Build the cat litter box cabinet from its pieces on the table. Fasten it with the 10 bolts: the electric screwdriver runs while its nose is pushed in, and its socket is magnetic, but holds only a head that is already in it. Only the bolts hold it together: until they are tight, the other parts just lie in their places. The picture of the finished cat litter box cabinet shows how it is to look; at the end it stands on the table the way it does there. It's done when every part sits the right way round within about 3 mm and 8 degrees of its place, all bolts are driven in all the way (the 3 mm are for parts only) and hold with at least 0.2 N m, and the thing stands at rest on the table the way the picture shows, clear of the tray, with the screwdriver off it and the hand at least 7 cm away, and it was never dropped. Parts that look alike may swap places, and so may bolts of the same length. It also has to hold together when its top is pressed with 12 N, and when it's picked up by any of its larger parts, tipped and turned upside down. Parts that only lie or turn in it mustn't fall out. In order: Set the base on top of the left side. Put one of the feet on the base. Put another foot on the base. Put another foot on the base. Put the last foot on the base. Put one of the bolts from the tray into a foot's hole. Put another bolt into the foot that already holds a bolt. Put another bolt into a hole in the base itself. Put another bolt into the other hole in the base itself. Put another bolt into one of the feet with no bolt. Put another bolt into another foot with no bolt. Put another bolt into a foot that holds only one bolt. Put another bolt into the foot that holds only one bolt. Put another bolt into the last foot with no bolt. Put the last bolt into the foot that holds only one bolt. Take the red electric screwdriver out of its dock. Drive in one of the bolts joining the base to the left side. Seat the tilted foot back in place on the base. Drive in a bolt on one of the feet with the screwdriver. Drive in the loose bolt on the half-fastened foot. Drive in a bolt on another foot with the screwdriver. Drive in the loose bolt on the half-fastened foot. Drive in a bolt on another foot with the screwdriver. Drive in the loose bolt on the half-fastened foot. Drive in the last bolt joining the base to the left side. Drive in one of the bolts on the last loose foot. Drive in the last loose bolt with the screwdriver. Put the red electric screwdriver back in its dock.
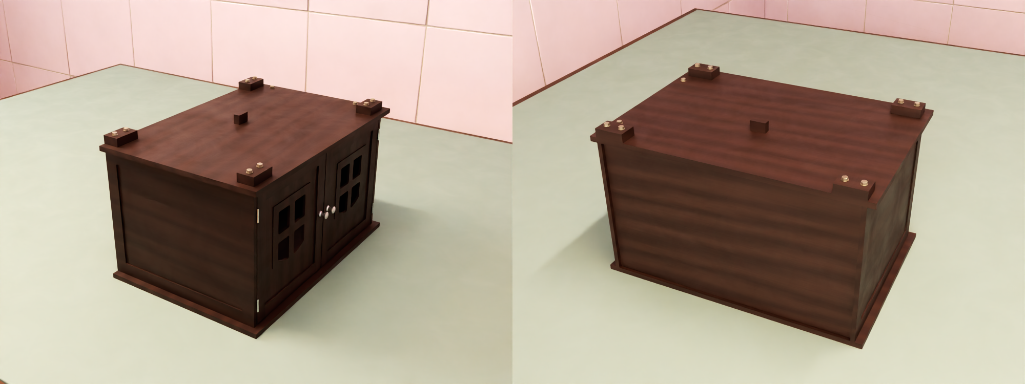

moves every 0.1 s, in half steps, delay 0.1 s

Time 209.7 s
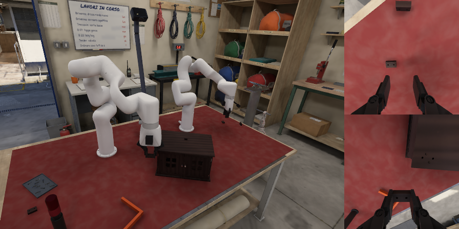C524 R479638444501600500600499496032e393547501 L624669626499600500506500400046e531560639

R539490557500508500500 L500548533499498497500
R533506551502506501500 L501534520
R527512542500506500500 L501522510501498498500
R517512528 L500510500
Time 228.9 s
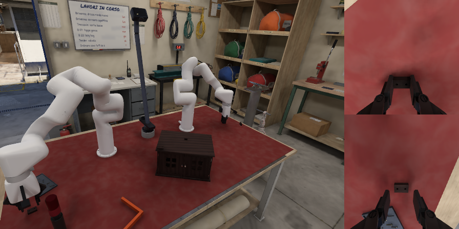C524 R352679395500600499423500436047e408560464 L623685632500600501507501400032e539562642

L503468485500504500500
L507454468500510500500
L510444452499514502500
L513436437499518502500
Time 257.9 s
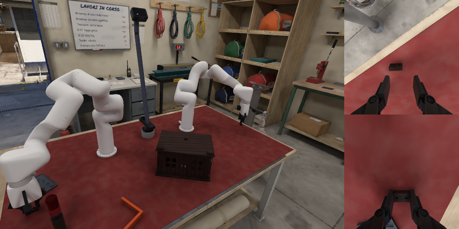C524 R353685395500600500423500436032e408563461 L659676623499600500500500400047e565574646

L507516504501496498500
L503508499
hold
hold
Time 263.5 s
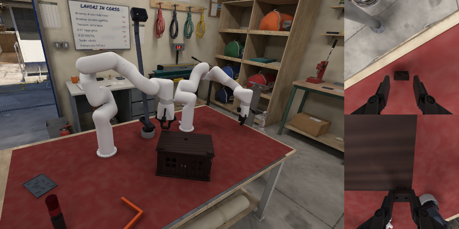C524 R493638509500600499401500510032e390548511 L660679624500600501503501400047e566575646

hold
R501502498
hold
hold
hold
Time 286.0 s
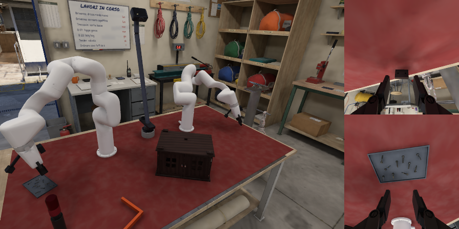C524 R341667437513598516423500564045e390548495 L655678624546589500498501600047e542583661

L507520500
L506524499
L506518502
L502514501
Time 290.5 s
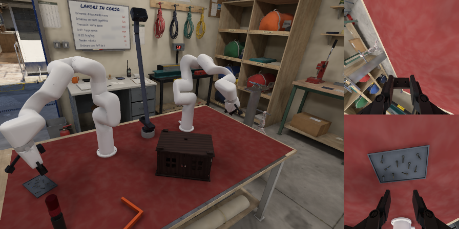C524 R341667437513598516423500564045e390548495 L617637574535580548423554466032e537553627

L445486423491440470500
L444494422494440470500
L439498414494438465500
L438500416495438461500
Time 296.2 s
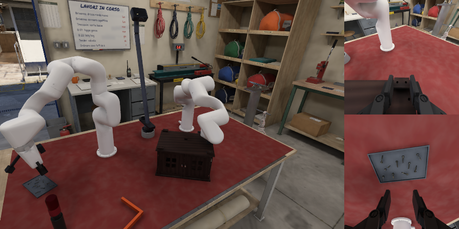C524 R341667437513598516423500564045e390548495 L558639497509546589599500490032e533581535

hold
hold
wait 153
R500502500 L500500500500500500514
R501504498496500502500 L500500500500500500513
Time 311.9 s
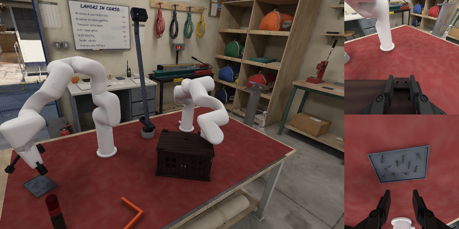C524 R341668437513598516423500564045e390548495 L558639497509546588599500490032e533581535

R502510497492500504469
R504518491487502508500 L499496497
R504528486480502513500 L501488496499500502500
R509538482475500517500 L502480497497502505500
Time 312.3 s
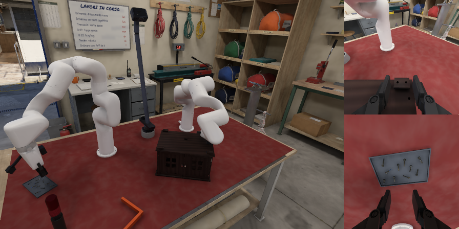C524 R342671435508599507423501564035e391548497 L558638497509546588599501489045e533581535

R509542482470500521500 L508474503495506511500
R510538481471500519500 L515470517490512519500
R505530484475502517500 L526470534486516529500
R503520488482502512500 L535472549478522536500
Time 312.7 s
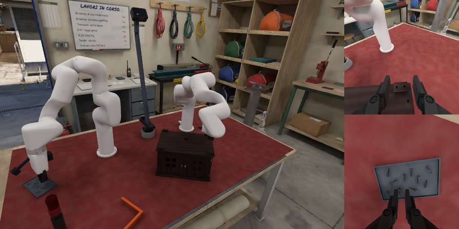C524 R343679431495599488423504564014e392548497 L561632500509553584597513482045e535572541

R502514494488500507500 L535478559477528542500
L537476568473534544500
R501504498 L538474573473536544494
L536476572472538542500
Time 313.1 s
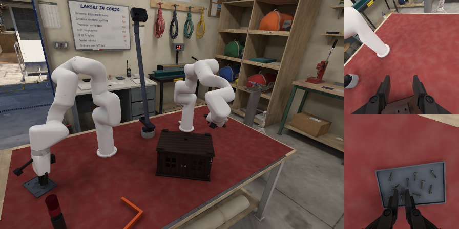C524 R344680430493598483423505564014e391548495 L568628514508569572583536457045e538555564

R500500500 L539476571472540539500
L543476572470544538500
L543476572471546536500
L543474572471546533500
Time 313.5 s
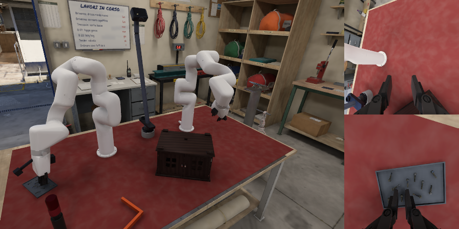C524 R344680430493598483423505564014e391548495 L577623528506584555553543427039e540547591

L543472572471548529500
L542470571471550526500
L541472573472550524500
L542472571471550522500e502538624
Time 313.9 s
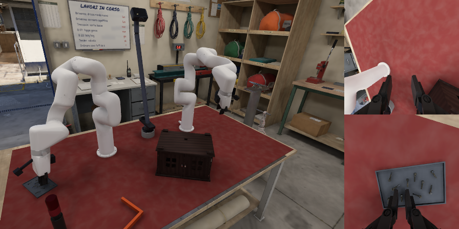C524 R344680430493598483423505564014e391548495 L586617544504594534516533407039e540550618

L537474568472550517500
L538474569471552515500
L537476568473552511500
L536478565475548510500e506564588
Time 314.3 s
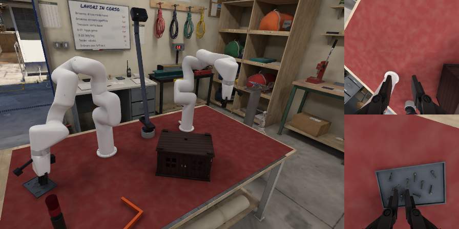C524 R344680430493598483423505564014e391548495 L594612558502599513477513403039e540561640

L529482550478540507500
L520486535485528504500
L512490522490516501500
L505496511496508499500
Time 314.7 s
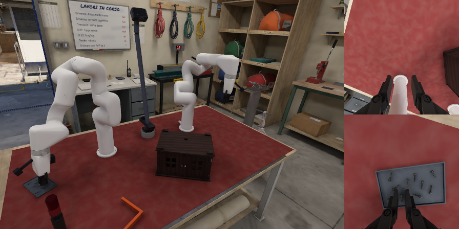C524 R344680430493598483423505564014e391548495 L598609566500600500456500410039e541570651

hold
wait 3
R500500500
hold
hold
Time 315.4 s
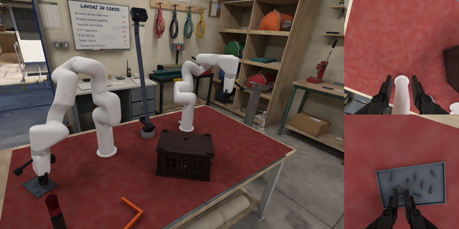C524 R344680430492598483423505564014e391548495 L598609566500600500455500410039e541571651

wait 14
R500500500500500500496
R500502500
R499504497
R499506497
R499506497
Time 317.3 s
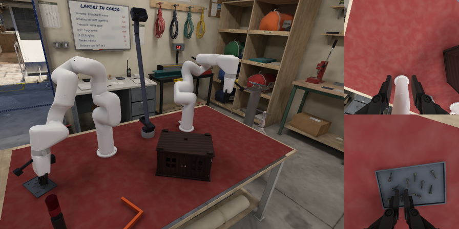C524 R344681430492598484423505564009e391548495 L598609566500600500455500410039e541571651

R500510500
R501512498
R500512500
R500510500
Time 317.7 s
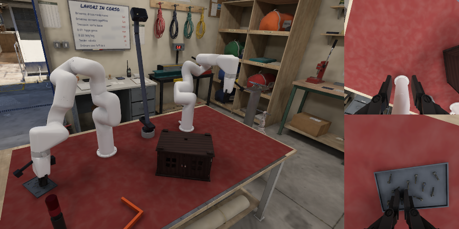C524 R344683430492598483423505564009e390549492 L598609566500600500455500410039e541571651

hold
hold
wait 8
R502502501500498500491
hold
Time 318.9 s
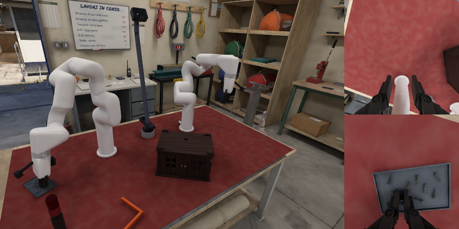C524 R343684430492598484423505564009e389549491 L598609566500600500455500410039e541571651

hold
hold
hold
hold
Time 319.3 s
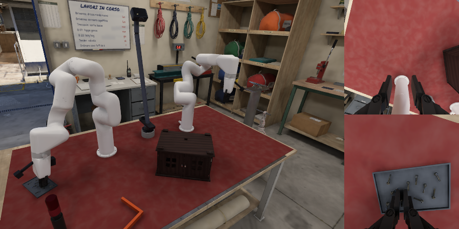C524 R343684430492598484423505563006e389549491 L598609566500600500455500410039e541571651

hold
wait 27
R500500500
R500496500
R506486499502498501500
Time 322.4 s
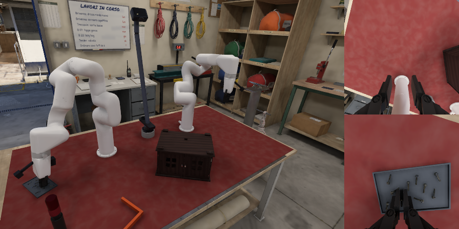C524 R344684430493598484423505563006e389549492 L598609566500600500455500410039e541571651

R509476497502496501500
R524464489504488501500
R537454484510480499500
R557442475516472501500
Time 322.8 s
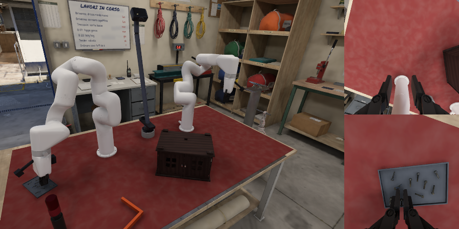C524 R347678429493599485419503559006e393548499 L598609566500600500455500410039e541571651

R568438473519466500500
R580432466519458500500
R580434469521456497500
R582434470521456497500
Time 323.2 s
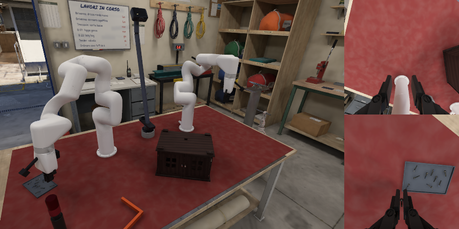C524 R359667424494600494409497540006e398547505 L598609566500600500455500410039e541571651

R584434471522458495500
R585436470521458494500
R585438470520458492500
R590440469521456490500
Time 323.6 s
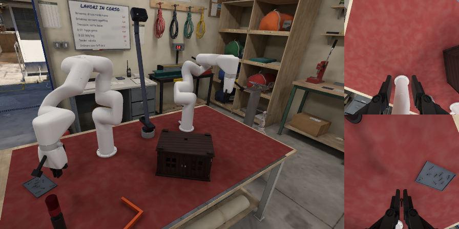C524 R378653417496600508400495507006e400547507 L598609566500600500455500410039e541571651

R596440470522454488500
R597446473522454488500
R596452478520456487500
R600458480520458484500
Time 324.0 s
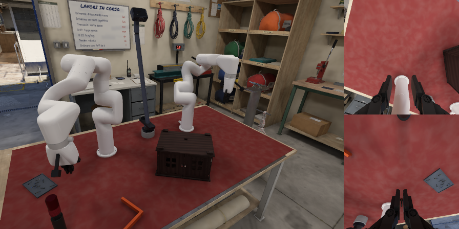C524 R397641412498598521403503475006e400547499 L598609566500600500455500410039e541571651

R600464482520460484500
R607472487519458482500
R607480494519460482500
R608486500519460479500
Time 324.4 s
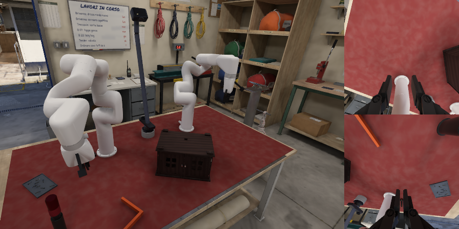C524 R415634409500595532413516453006e400549491 L598609566500600500455500410039e541571651

R607490506519462479500
R603494511517462478500
R605498515517464478500
R607500520515464477500
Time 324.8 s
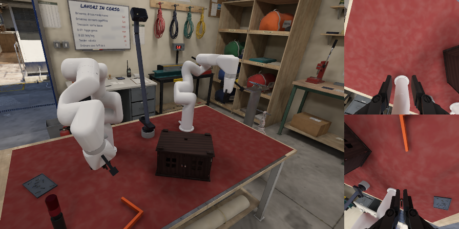C524 R439632410503589546436537432006e404553477 L598609566500600500455500410039e541571651

R609500524517464475500
R604498528515466474500e514526454
R603500530516466472500
R601500533516468472500
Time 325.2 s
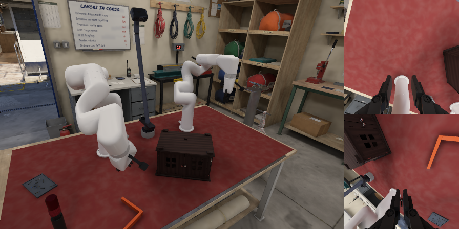C524 R461632416505583556463554424006e408558468 L598609566500600500455500410039e541571651

R601500536515468469500
R598502541515468469500
R594500546515470469500
R591498551514470468500
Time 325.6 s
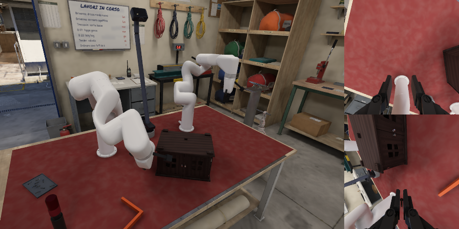C524 R482632423507574566494567426006e413565460 L598609566500600500455500410039e541571651

R592496556513472466500
R586500562514472464500
R586500566514474464500
R582500569514474464500
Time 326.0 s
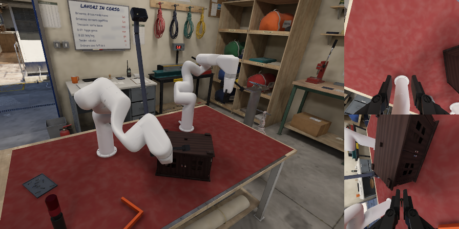C524 R500632435509566575526571435006e419570456 L598609566500600500455500410039e541571651

R581500573514474464500
R580502575514476461500
R583502581515478459500
R582500586513478458500
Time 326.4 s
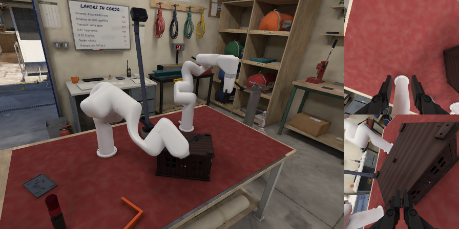C524 R517632450510555583555566449006e425575454 L598609566500600500455500410039e541571651

R577498582513480458500
R573496577513482458500
R571500578512484460500
R571498581513484458500
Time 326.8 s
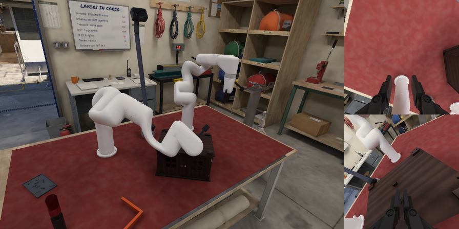C524 R533631467512543589579550465006e432582453 L598609566500600500455500410039e541571651

R570496582512486457500
R570500582512488457500
R571496578512490457500
R567502573510490459500
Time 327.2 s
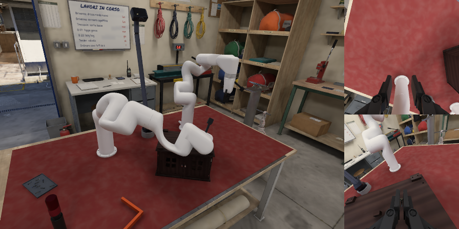C524 R548631484513532594594526478006e441590453 L598609566500600500455500410039e541571651

R560506566510492463500
R545510551509494472500
R530512534505498482500
R517512518502500489500
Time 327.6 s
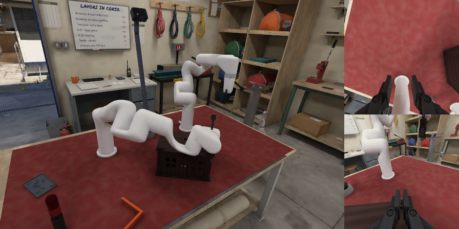C524 R559632497514522597599505485006e448598456 L598609566500600500455500410039e541571651

R507508507
R500508500
hold
hold
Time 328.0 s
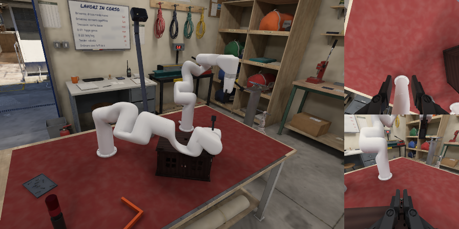C524 R561634499514521597599501485006e449599456 L598609566500600500455500410039e541571651

R500500500
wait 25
R498500499
hold
R500502500
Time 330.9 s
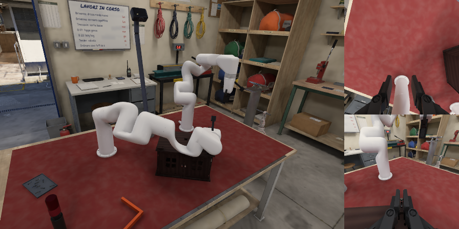C524 R560634498514521597599502485006e448598455 L598609566500600500455500410039e541571651

R500504500
R500506500
R498506499
hold
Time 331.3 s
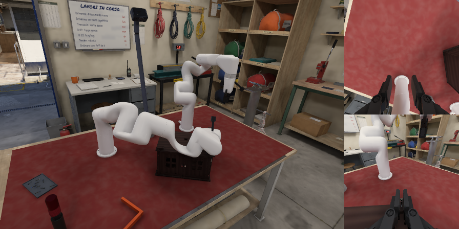C524 R560635498514521597599502485006e449599455 L598609566500600500455500410039e541571651

hold
hold
hold
hold
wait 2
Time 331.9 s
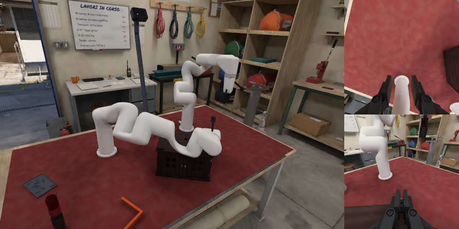C524 R560635498514521597599502485006e448599455 L598609566500600500455500410039e541571651

hold
hold
hold
hold
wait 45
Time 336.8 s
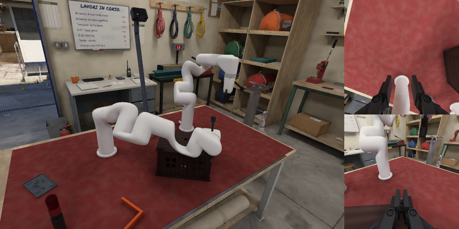C524 R560635498514521597599502485006e448599455 L598609566500600500455500410039e541571651

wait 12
R500500500500500500514
R500500500500500500507
hold
hold
hold
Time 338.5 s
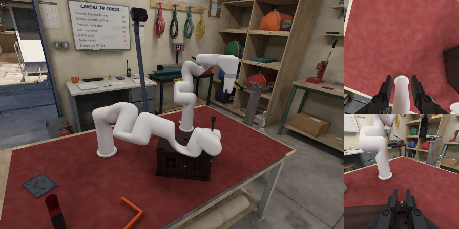C524 R560635498514521597599502485013e448599455 L598609566500600500455500410039e541571651

R501498498
R499496497
R497492493
R495488489499500502500
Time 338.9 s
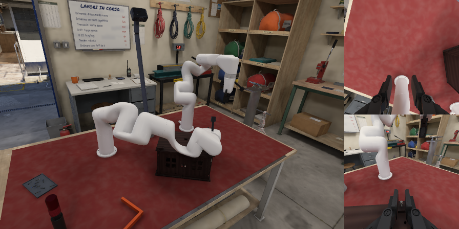C524 R560635498514521597599502485013e448599455 L598609566500600500455500410039e541571651

R487484477498502511500
R472484462495504518500
R458488441494506527500
R444490429491508535500
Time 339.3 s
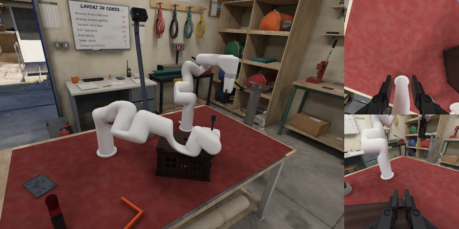C524 R556631492515525596598510482013e444594454 L598609566500600500455500410039e541571651

R436494419490508541500
R431494411488510543500
R430498418490510541500
R434496423489512538500
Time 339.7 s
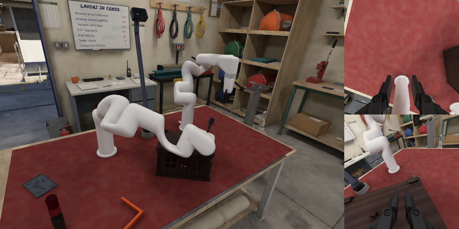C524 R543630475513535593590536474013e436586452 L598609566500600500455500410039e541571651

R432494426488514540500
R430494425490514541500
R425490417490516541500
R425492414488518540500
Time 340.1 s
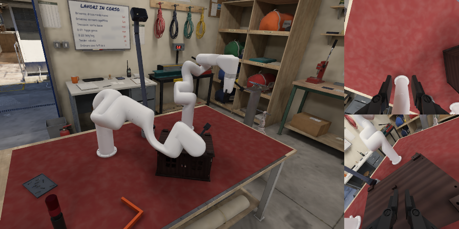C524 R529629460511546588573556462013e429580452 L598609566500600500455500410039e541571651

R423490413487520542500
R424492419488518540500
R424496423487518537500
R425496429487520534500
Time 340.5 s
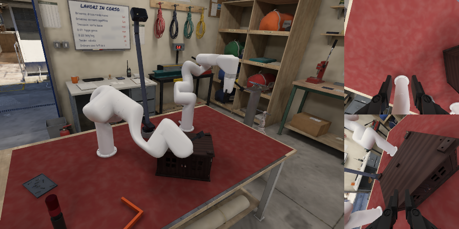C524 R512627442509556582548570447013e424576452 L598609566500600500455500410039e541571651

R423498432487522534500
R417498433488522536500
R405500433487526537500
R404500439486526536500
